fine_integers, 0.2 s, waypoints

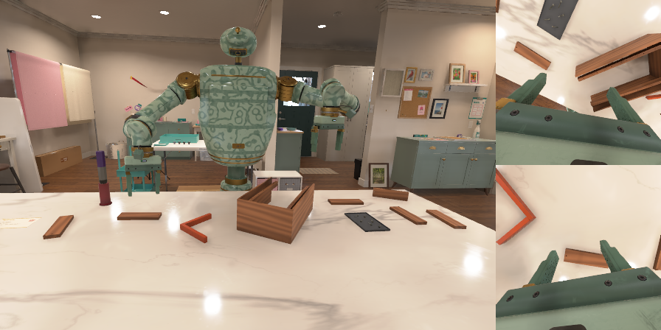R 490 -343 127, 12 0 -99, 37 -93 4, 76. L 419 320 272, -1 -1 -100, 35 -94 0, 110. Base. Camera 1331 -77 417, -97 10 -23, 10 99 2
48995,-34261,12729,30569,5916,1872,7600,41889,31982,27172,30896,5498,-154,11000,0,0,0

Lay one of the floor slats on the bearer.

51813,-34562,10988,30996,4604,599,7600,41891,31995,27157,30883,5497,-162,11000,-1,1,1
